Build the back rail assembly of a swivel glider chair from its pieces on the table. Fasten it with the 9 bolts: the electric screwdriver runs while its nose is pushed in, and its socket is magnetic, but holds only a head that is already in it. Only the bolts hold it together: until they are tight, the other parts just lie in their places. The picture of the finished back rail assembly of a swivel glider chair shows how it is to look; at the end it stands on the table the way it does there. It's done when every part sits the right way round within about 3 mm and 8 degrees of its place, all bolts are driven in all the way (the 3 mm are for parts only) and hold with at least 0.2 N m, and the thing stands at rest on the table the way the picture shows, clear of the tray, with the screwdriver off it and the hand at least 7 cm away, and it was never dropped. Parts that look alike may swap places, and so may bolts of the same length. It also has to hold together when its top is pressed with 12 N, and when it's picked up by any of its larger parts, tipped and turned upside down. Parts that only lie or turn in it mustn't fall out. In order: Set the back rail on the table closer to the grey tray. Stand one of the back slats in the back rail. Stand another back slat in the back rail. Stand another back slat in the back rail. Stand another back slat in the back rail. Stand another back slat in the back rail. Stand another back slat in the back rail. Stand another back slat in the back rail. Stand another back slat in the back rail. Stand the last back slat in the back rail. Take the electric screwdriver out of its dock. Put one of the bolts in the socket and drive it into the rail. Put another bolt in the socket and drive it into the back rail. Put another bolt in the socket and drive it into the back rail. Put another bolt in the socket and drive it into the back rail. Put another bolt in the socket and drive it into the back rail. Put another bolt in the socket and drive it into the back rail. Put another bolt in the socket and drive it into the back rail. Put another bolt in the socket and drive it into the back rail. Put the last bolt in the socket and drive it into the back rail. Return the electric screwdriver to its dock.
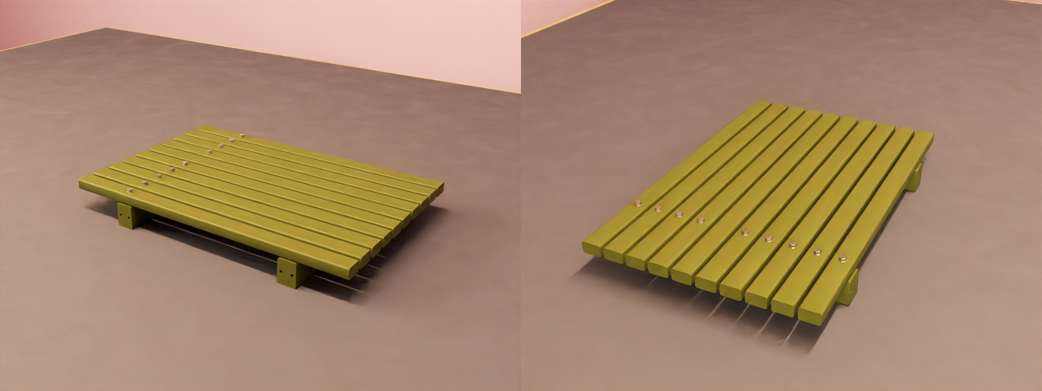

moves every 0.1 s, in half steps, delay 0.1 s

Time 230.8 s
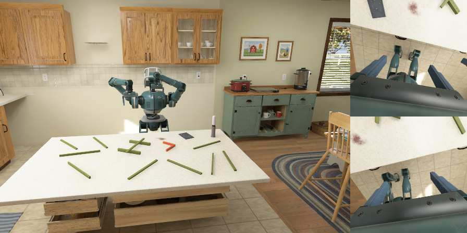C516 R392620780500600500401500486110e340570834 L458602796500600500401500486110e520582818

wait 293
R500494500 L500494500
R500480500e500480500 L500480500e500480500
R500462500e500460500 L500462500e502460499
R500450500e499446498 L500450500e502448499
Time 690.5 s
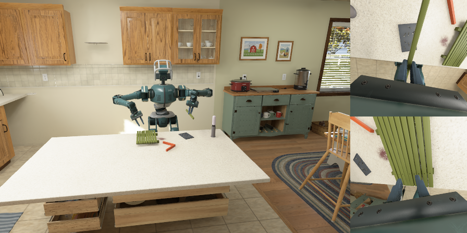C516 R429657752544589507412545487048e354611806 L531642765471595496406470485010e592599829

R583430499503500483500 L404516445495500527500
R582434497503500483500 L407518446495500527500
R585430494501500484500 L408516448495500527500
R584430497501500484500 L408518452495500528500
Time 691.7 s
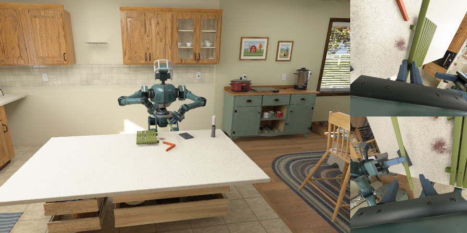C516 R470643754569571511429570489056e371615790 L489661746431571489430430489010e574620811

hold
hold
hold
L500500500
hold
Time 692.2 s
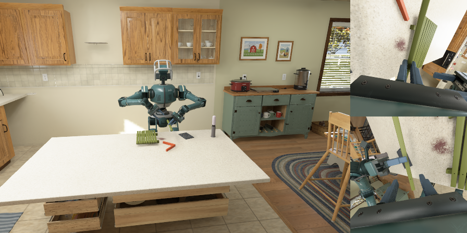C516 R471643753569571511430570489056e372615790 L489662746431571489430430489010e574620811

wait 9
R503504503499500498486
R509510509
R517522518
R528534527
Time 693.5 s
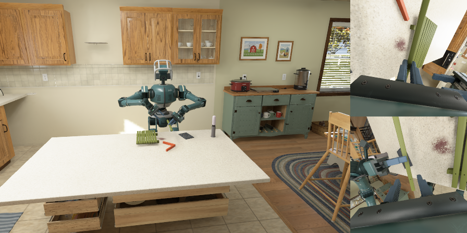C516 R473647756570571511430571489042e372616790 L489662746431571489430430489010e574620811

R532538532
R530534528
R523526522
R516518517
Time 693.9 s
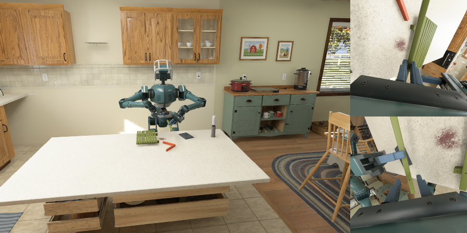C516 R479653761570571511430571489042e374619790 L489662746431571489430430489010e574620811

R509512511
hold
hold
hold
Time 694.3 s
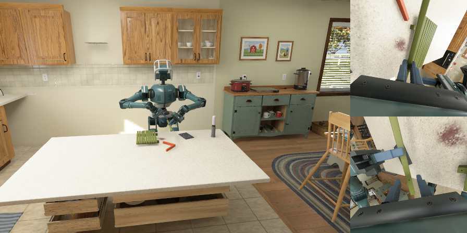C516 R480654762570571511430571489042e374620790 L489662746431571489430430489010e574620811

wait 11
R503502501
R512508501
R523518503
R526524504
R524526504
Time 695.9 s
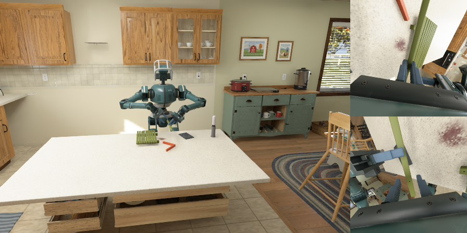C516 R483657763570571511430571489042e377621788 L489662746431571489430430489010e574620811

R521522503
R517518503
R508510503
R503502501
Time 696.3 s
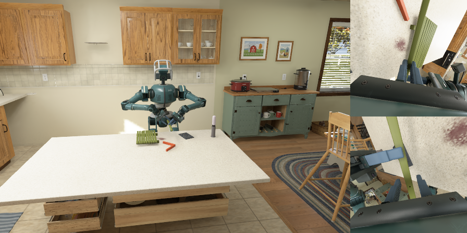C516 R487661763570571511430571489042e379623787 L489662746431571489430430489010e574620811

hold
R500498500498500501460
R500500500500500500460
R500500500500500500460
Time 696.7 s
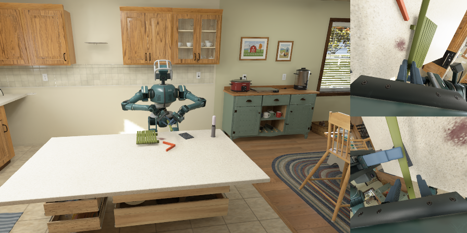C516 R487661763570571511430571488032e379623787 L489662746431571489430430489010e574620811

hold
hold
hold
hold
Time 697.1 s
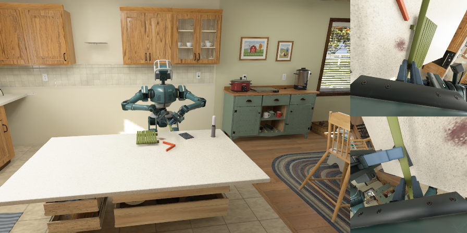C516 R487661763570571511430571488017e380623787 L489662746431571489430430489010e574620811

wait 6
L500500500501500502526
hold
hold
hold
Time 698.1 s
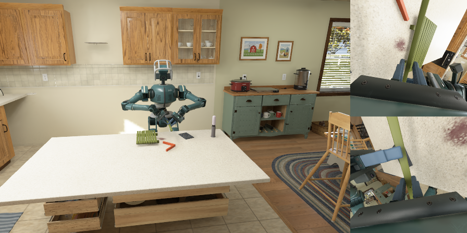C516 R487661763570571511430570488017e379623787 L489662746430571489430429489031e574621811

hold
hold
L503498501500500500524
L507492501
L516484501
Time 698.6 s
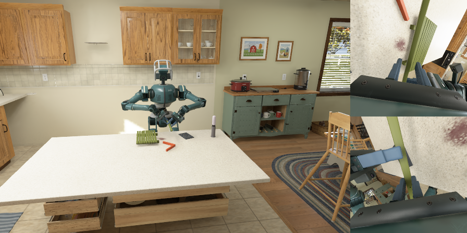C516 R487661763570571511430571488017e379623787 L490661746430571489430429489042e574620812

L528470505
L539458509
L540456510
L536460506
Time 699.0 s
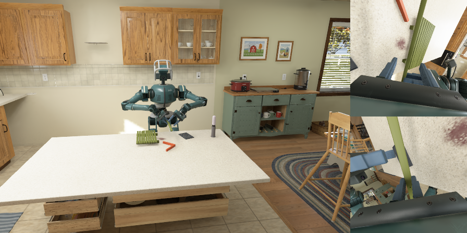C516 R487661763570571511430571488017e379623787 L496655747430571489430429489060e579617815

L527470501
L519482498
hold
L502498499
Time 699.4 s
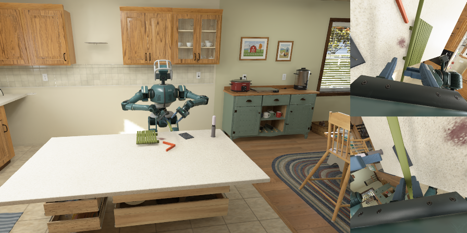C516 R487661763570571511430571488017e379623787 L501649748430571489430429489060e581615816

hold
hold
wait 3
R496502500500502504500e499488498 L506498504501500497540
R486506498499502512500 L518496511501500493540
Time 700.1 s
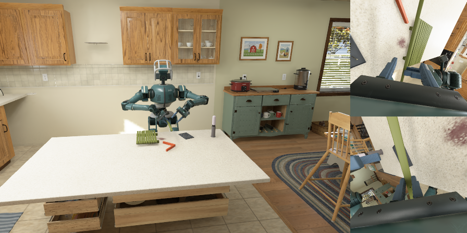C516 R487661763569572511429570489017e379622787 L502649748430571489430430489065e581615816

R471514498496502526500 L541492523501500484540
R453524497495502542500 L565490536504500476536
R438530495495502555500 L583484546506500471500
R426536488492504565500 L594480552507500466500e537454542
